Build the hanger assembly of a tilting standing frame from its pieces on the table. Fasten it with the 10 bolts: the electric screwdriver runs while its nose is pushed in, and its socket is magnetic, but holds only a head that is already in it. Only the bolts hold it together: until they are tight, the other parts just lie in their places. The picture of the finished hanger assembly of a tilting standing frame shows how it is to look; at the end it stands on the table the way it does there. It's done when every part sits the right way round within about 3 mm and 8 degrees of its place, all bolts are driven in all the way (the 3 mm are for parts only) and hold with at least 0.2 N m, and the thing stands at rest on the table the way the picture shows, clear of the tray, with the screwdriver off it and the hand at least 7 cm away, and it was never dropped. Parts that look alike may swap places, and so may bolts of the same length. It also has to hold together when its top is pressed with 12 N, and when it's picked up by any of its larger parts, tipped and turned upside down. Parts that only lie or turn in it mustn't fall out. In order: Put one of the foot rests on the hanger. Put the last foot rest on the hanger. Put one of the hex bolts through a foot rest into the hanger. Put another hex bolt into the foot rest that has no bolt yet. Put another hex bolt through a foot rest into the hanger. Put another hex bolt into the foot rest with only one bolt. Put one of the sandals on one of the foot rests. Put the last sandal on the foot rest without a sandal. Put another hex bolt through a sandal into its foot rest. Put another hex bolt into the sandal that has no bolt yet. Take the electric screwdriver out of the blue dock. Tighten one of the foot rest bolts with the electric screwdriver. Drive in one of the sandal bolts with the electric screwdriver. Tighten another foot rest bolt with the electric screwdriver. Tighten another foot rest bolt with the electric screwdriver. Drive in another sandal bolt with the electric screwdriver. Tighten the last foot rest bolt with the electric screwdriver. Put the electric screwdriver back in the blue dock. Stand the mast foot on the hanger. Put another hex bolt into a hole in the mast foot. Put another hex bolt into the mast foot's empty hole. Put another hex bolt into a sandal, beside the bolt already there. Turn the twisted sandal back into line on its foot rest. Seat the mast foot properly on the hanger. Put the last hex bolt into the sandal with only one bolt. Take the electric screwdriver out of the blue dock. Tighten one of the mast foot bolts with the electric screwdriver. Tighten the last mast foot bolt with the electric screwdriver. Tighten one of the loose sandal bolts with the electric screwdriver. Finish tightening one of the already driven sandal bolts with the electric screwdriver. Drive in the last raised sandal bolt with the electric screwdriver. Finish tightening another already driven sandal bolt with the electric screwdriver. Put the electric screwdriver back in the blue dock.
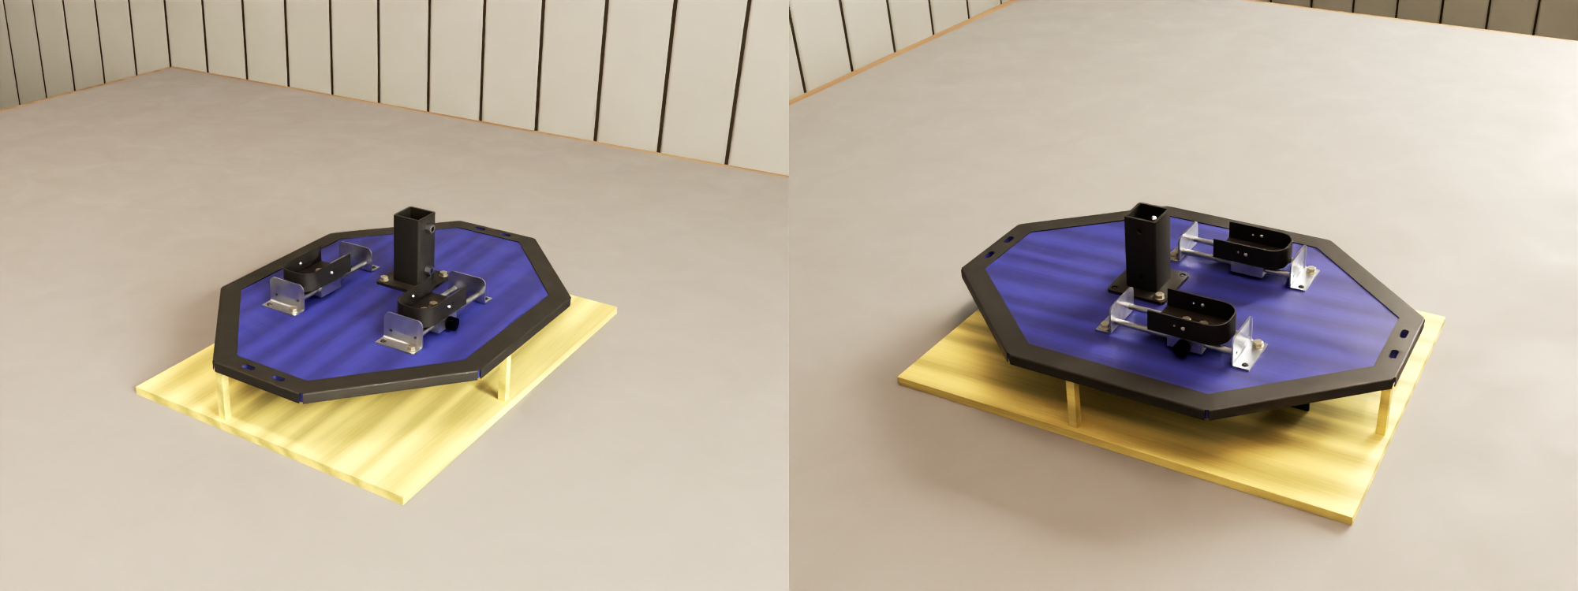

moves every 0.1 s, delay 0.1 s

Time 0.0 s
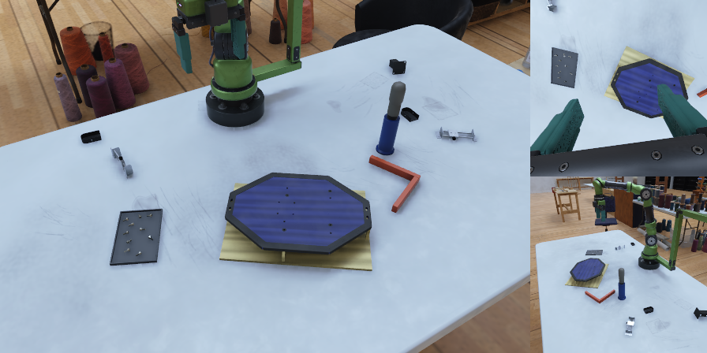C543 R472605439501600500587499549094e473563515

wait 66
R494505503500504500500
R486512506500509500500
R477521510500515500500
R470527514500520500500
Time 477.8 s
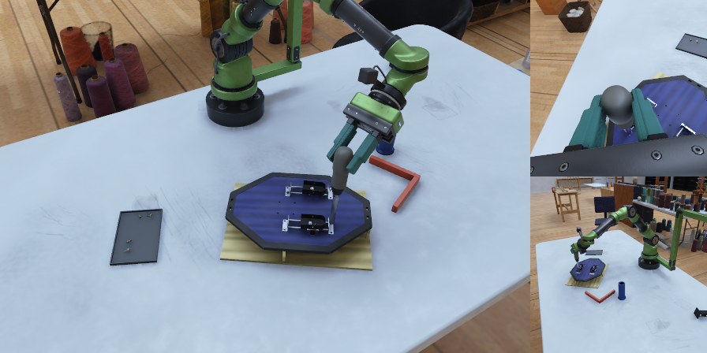C543 R530639405442556441428498569034e509583489

R498499498
R498499499
R498499500
R499499502
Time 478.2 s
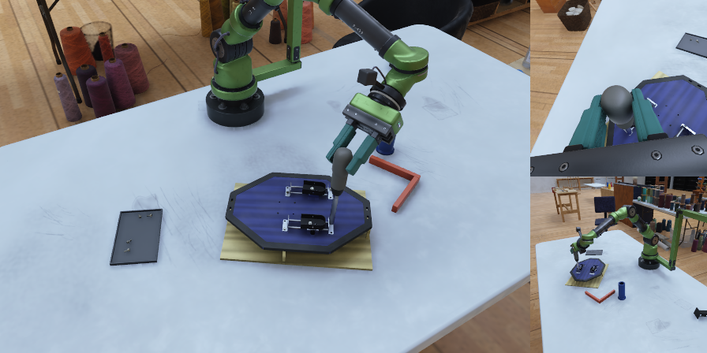C543 R530639405442557442428498569034e508583489

R500500503
hold
R501500502
R501500500
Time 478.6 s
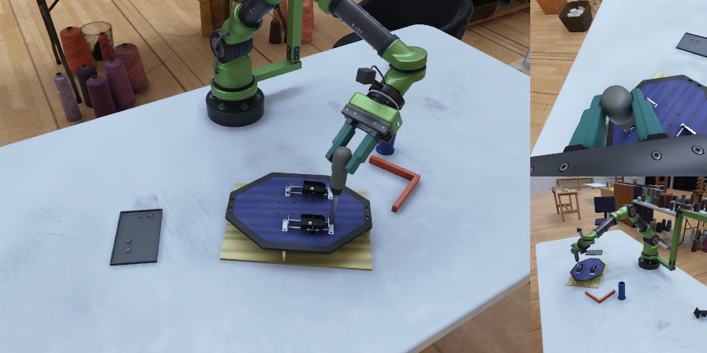C543 R530639406443557441428499569034e508582489

R500500498
hold
hold
R500500500
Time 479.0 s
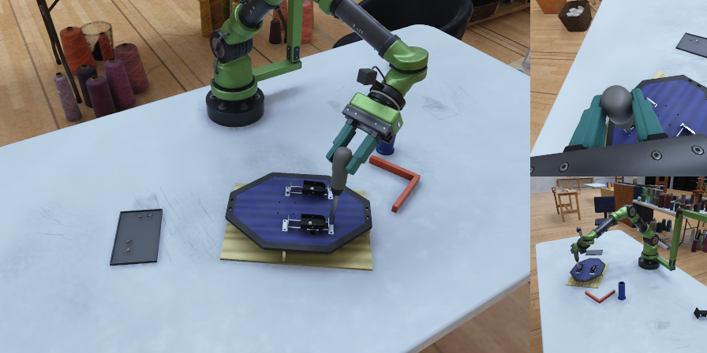C543 R530639405442557441428498569034e508582489

R501500501
hold
hold
hold
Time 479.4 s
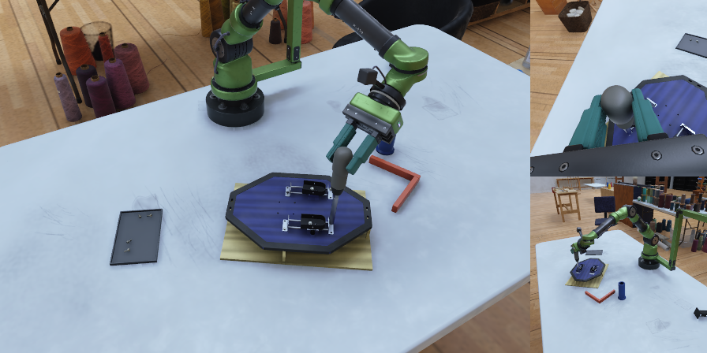C543 R530639405442556441428498569034e509583489

hold
hold
R500501500
R500503500
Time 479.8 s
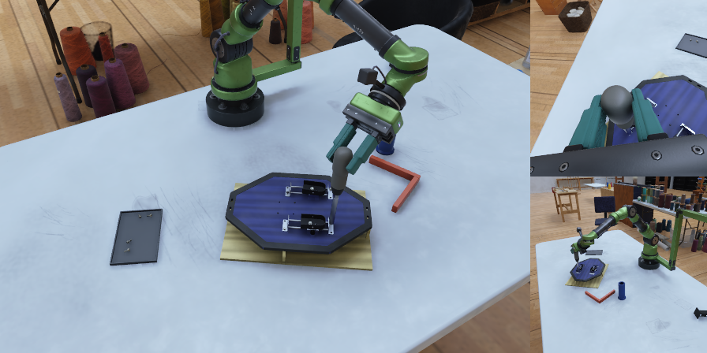C543 R530639405442556441428498569034e509583489

R500506500
R500508500
R500508500
R500508501
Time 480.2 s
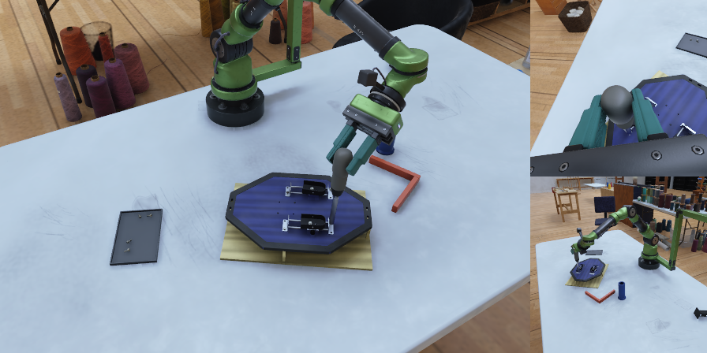C543 R530640405442556441428498569034e509583489

hold
hold
hold
hold
